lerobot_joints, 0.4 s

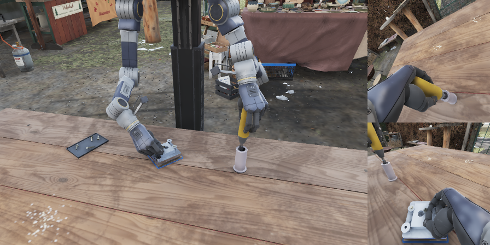R joints 1 20 -18 66 53 -60 -16, 482 48 35, -32 54 -78, 86 51 0, 0, tips 19 41 106, 19 53 107, 7 45 63, -10 43 56, -22 42 51. L joints 64 35 -58 107 15 -93 33, 480 351 188, -2 -4 -100, -86 -50 4, 23, tips 18 -28 125, 24 -66 125, 6 -66 124, -10 -43 56, -21 -42 51. Torso joints 621. Base. Camera 1216 359 662, -81 -24 -54, -26 96 -4
{"right_j1.pos": 0.8, "right_j2.pos": 20.0, "right_j3.pos": -18.4, "right_j4.pos": 66.4, "right_j5.pos": 53.3, "right_j6.pos": -59.5, "right_j7.pos": -16.2, "right_grip.pos": 0, "right_thumb_x.pos": 18.5, "right_thumb_y.pos": 41.4, "right_thumb_z.pos": 105.7, "right_index_x.pos": 19.5, "right_index_y.pos": 52.9, "right_index_z.pos": 107.4, "right_middle_x.pos": 6.8, "right_middle_y.pos": 44.7, "right_middle_z.pos": 63.2, "right_ring_x.pos": -10.2, "right_ring_y.pos": 42.8, "right_ring_z.pos": 55.8, "right_little_x.pos": -21.6, "right_little_y.pos": 42.0, "right_little_z.pos": 51.1, "left_j1.pos": 64.3, "left_j2.pos": 34.6, "left_j3.pos": -58.4, "left_j4.pos": 107.2, "left_j5.pos": 14.7, "left_j6.pos": -92.6, "left_j7.pos": 33.3, "left_grip.pos": 24, "left_thumb_x.pos": 17.8, "left_thumb_y.pos": -27.5, "left_thumb_z.pos": 124.6, "left_index_x.pos": 23.8, "left_index_y.pos": -65.5, "left_index_z.pos": 125.4, "left_middle_x.pos": 6.5, "left_middle_y.pos": -66.1, "left_middle_z.pos": 124.1, "left_ring_x.pos": -10.0, "left_ring_y.pos": -43.4, "left_ring_z.pos": 55.7, "left_little_x.pos": -21.2, "left_little_y.pos": -41.6, "left_little_z.pos": 51.1, "t1.pos": 620.7, "forward.pos": 0.0, "left.pos": 0.0, "turn_left.pos": 0.0}

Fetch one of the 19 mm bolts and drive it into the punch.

{"right_j1.pos": 0.8, "right_j2.pos": 20.0, "right_j3.pos": -18.4, "right_j4.pos": 66.3, "right_j5.pos": 53.4, "right_j6.pos": -59.5, "right_j7.pos": -16.3, "right_grip.pos": 0, "right_thumb_x.pos": 17.9, "right_thumb_y.pos": 46.3, "right_thumb_z.pos": 102.7, "right_index_x.pos": 20.2, "right_index_y.pos": 48.1, "right_index_z.pos": 104.4, "right_middle_x.pos": 6.8, "right_middle_y.pos": 45.0, "right_middle_z.pos": 63.5, "right_ring_x.pos": -10.3, "right_ring_y.pos": 42.8, "right_ring_z.pos": 55.6, "right_little_x.pos": -21.5, "right_little_y.pos": 41.6, "right_little_z.pos": 51.6, "left_j1.pos": 66.8, "left_j2.pos": 30.1, "left_j3.pos": -60.4, "left_j4.pos": 105.6, "left_j5.pos": 11.7, "left_j6.pos": -87.9, "left_j7.pos": 31.3, "left_grip.pos": 8, "left_thumb_x.pos": 18.4, "left_thumb_y.pos": -50.2, "left_thumb_z.pos": 117.4, "left_index_x.pos": 21.9, "left_index_y.pos": -55.4, "left_index_z.pos": 122.1, "left_middle_x.pos": 6.0, "left_middle_y.pos": -51.3, "left_middle_z.pos": 116.4, "left_ring_x.pos": -10.0, "left_ring_y.pos": -43.4, "left_ring_z.pos": 55.6, "left_little_x.pos": -20.9, "left_little_y.pos": -41.1, "left_little_z.pos": 51.3, "t1.pos": 620.8, "forward.pos": 0.0, "left.pos": 0.0, "turn_left.pos": 0.0}
